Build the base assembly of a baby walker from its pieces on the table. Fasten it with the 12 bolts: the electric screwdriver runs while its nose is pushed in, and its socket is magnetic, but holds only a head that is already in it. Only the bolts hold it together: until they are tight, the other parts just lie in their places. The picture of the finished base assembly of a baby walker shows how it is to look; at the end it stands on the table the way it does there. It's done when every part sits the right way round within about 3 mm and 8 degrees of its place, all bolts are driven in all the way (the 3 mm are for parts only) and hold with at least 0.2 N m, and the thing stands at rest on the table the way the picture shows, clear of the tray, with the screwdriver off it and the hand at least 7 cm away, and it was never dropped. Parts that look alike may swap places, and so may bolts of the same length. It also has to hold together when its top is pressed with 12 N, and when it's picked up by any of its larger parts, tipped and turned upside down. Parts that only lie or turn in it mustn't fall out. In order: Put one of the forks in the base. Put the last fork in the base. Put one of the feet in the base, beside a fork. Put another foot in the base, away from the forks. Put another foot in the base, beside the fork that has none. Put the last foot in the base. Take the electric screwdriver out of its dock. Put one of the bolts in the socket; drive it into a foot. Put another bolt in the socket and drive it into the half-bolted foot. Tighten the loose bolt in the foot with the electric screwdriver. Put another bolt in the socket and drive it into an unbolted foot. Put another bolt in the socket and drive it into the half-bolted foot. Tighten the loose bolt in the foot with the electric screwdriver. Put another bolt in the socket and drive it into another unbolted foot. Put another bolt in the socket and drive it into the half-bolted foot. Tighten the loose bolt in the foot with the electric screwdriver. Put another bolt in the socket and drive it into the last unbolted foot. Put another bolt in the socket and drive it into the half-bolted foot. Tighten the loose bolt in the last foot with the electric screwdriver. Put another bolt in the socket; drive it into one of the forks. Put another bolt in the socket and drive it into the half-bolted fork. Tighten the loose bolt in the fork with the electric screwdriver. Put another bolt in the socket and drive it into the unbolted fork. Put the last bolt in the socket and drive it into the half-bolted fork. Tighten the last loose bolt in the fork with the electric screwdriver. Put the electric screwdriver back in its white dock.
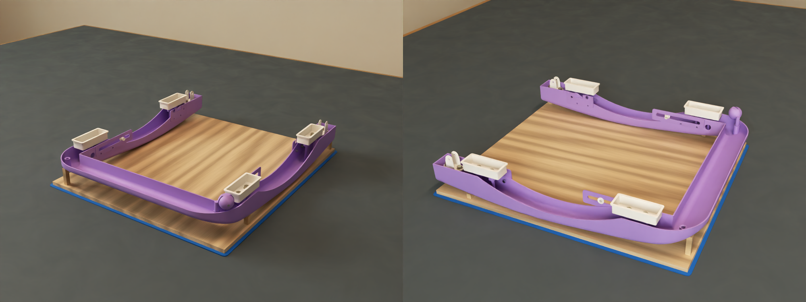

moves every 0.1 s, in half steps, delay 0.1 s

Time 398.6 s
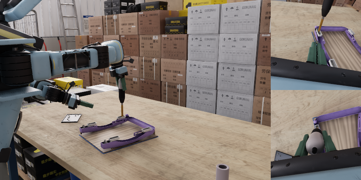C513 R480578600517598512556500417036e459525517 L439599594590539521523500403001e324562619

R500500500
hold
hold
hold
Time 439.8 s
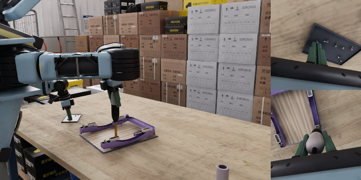C513 R476578526517598512556500417036e489524445 L400625621517598504481499598001e314567616

R491454516500496500500 L521470488519542488500
R479454540500488500500e501474542 L524484484522550485500
R467460570500482500500 L526486484522552485500
R456468587499478498500 L526486484522554485500
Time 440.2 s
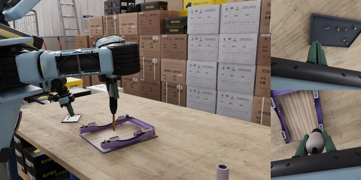C513 R473570532516598513561501421036e489520450 L404620619528595511510485598001e313566617

R452468593502476499500e490480596 L526486484524554484500
R452468593502476499500 L526486484527552486500e491488505
R454468593500476500500 L525486482527550487500
R457468594500476500500 L527484481529550487500
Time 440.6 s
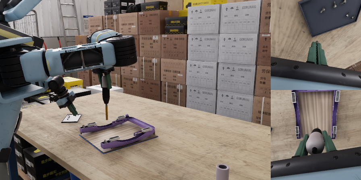C513 R461562555513598516576500435036e485515476 L411617615544588515548462579001e311563618

R458472591502476499500 L524488480530548489500
R455466590502478499500 L524486480532548490500
R453464591502478499500e454480582 L523486483534546489500
R455466590502476499500 L523486483538544488500
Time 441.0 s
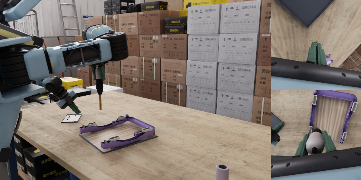C513 R451556574510598518586500449036e476512495 L417614611557580518568442545001e310563618

R457468589502476499500 L525486482539544489500
R461474582500478500500 L525488482541542491500
R468478572500482500500 L525484482543540488500
R477496552502488499500e462494540 L524484480543540490500
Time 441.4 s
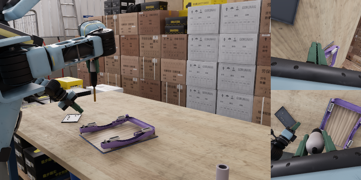C513 R442551592507598519593500464036e464510510 L422611607569569521570429502001e311563618

R487512527502494499500 L524484480544538492500
R497516508 L526484479546534491500
R501502502 L527480481548532490500e515496499
L524486480550532491500
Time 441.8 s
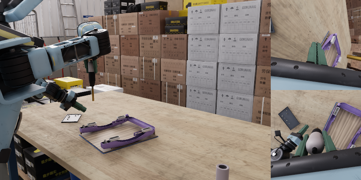C513 R440553596507598520594500466036e461510513 L428607603579557523561432459001e314564618

R500498500 L523484483551530493500
L523486481551528493500
L523482483553526493500
L521484483555524492500
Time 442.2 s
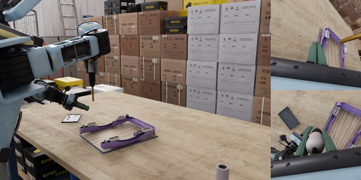C513 R440553596507598520594500466036e461510513 L433604599587543525545453424001e317565618

L523484483554522490500
L521486481550522491500
L519486482549522494500
L516488485541518495500
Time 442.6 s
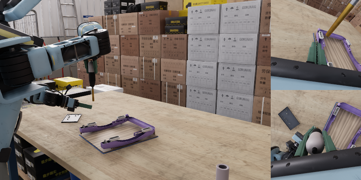C513 R440553596507598520594500466036e461510513 L438600595593529524529486405001e320566617

L513492489530512495500
L508494493518508495500
hold
L500500500
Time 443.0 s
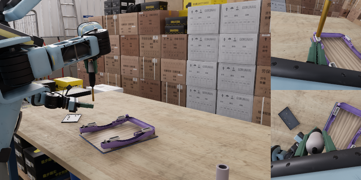C513 R440553596507598520594500466036e461510513 L440599594595523522522500403001e322566617

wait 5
L500500500501500502500
hold
hold
hold
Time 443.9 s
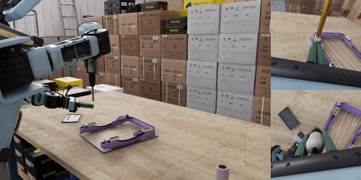C513 R440553596507598520594500466036e461510513 L440599594595523522522500403001e322566617

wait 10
R500500500
R499506498
R499512496
R499510496
R499508498 L500498500
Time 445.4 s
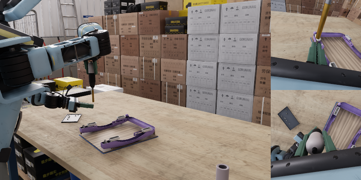C513 R440555596507598520594500466036e462511512 L440599594595523522522500403001e322566617

R500506500
R500504500
R500502500
R497502499
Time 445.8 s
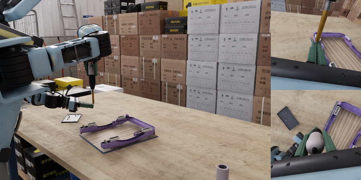C513 R440556596507598520594500466036e462512512 L440599594595523522522500403001e322566617

R497500497
R495500498
hold
R496500500
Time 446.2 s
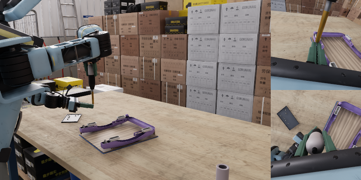C513 R440557595508598520594500466036e462512512 L440599594595524522522500403001e322566617

R495500498
L500498500500500500500
L499498498497500510500
R500502500 L497498499496500519500
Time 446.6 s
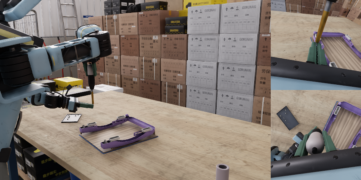C513 R439557595508598520594499466036e462512512 L439599594594525522522500403001e322565618

L497498499496500523500
R502502499 L498500501496500519500
R502500499 L499498498497500510500
L500498500
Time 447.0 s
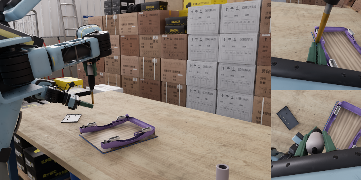C513 R439557595507598520594500466036e462512512 L439599594590539521522500403001e325559620

hold
hold
hold
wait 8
R500500500501518502500
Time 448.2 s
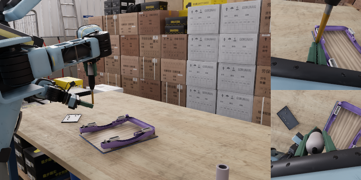C513 R439557595507598520594500466036e462512512 L439599594589540521523500403001e325559620

R504498499501550502500
R504498499500574500500
R504498499500582500500e477488517
R504498499500584500500
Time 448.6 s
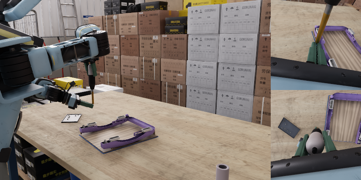C513 R440557595516598514568500426036e458511515 L439599594589540521523500403001e325559620

R503498497501584502500
R501498497502584499500
R501498497502582499500e471494520
R501498497502564499500
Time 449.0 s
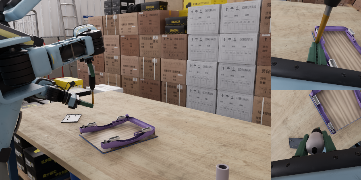C513 R441557594520598502511500401036e452510520 L439599594590539521523500403001e325559620

R501498497502532499500
hold
hold
R500498500
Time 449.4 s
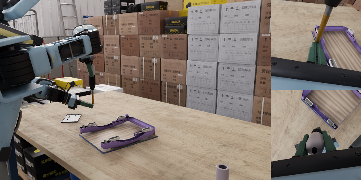C513 R441557594520598499497500400036e451510520 L439599594590539521523500403001e325558620

hold
hold
R501498502
hold
hold
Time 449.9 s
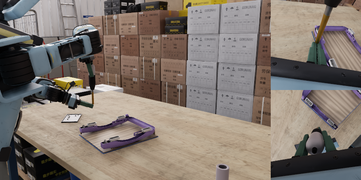C513 R441557594520598499497500400036e451510520 L439599594590539521523500403001e325558620

hold
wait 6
L499502498500500500514
R500498500 L499502498500500500507
L500500500
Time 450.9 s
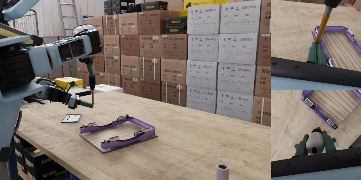C513 R441557594520598499497500400036e451510520 L439599593590539521523500403006e325559620

hold
hold
hold
R499494498
R499490498
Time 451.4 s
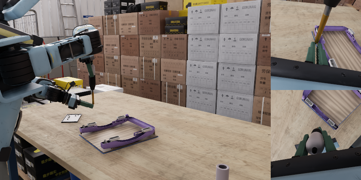C513 R441557594521598500497500400036e451510520 L439599594590539521523500403006e325558620

R500486500
R500482500
R500478496
R503480486
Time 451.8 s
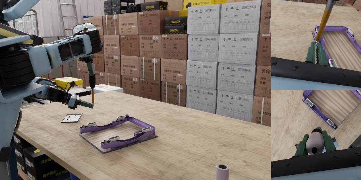C513 R441554594521598500497500400036e451508520 L439599594590539521523500403006e325558620

R504486483
hold
hold
R498498501
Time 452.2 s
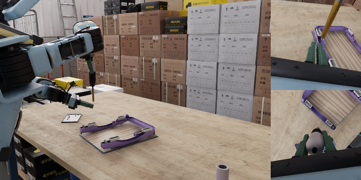C513 R442552591521598500497500400036e453508518 L439599594590539521523500403006e325558620

hold
hold
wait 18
L500500500500500500503
R505500485500496500500 L490500502496498501500
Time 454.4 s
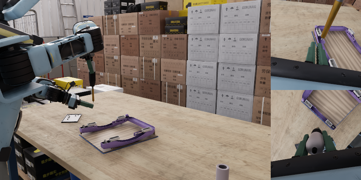C513 R442552591521598500497500400036e453508518 L439599594590539521523500403007e325558620

R514506465500490500500e541496467 L472498504489492504500
R527512442500486500500 L464502512476484509500e476486511
R536514426500482500500 L465512520461476515500
R538510419500478500500 L469512531455472517500
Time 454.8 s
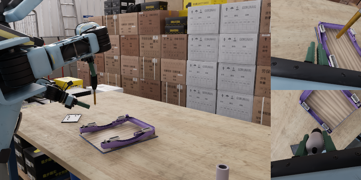C513 R447554580521598503507501400036e465507508 L433599596584548523534484407007e321556622

R539526412498476501500 L466530528451472519500
R537520413498476501500 L467522530453472518500
R537520411498478501500 L466522528453470518500
R535520414498478501500 L464522529456468519500
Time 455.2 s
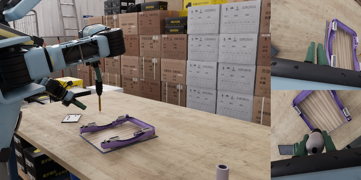C513 R456560561520598506525500403036e479511489 L425605603572567519556460428007e316552623

R536520415500478500500 L465520526456468519500
R536520415500478500500e534512404 L466518528458466518500
R538520415498478501500 L466520528460464519500
R538518415498478501500 L463520527463462521500
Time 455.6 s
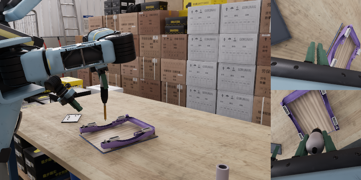C513 R464565543519598509541500409036e487515468 L417610608558581512577450460007e313550624

R539518417500478500500 L463518527466460522500
R533520425500480500500 L463520527466458524500
R526518439498484501500e499510423 L464518529469456525500
R517520459498488501500 L462518530471456526500
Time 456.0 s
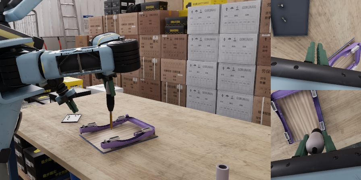C513 R472569527517598512554500416036e489519448 L409614614541591505591459499007e312548624

R508522477 L463518527473456525500
R502522489498498501500 L462522525474456527500
R501504497 L467512526476456526500
L466514524476458526500
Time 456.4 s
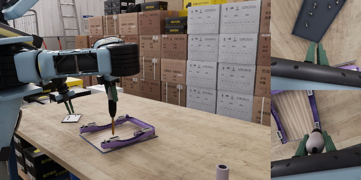C513 R473573524517598512557500417036e489520444 L401617620522597496591481537007e314547624

L468518523477460524500
L477524517484470519500
L486530509492482512500
L493524503496492506500
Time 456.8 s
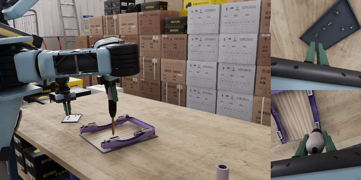C513 R473573524517598512556500417036e489520444 L396623623510599487582499558007e316549623

hold
L501502502
hold
L500500500
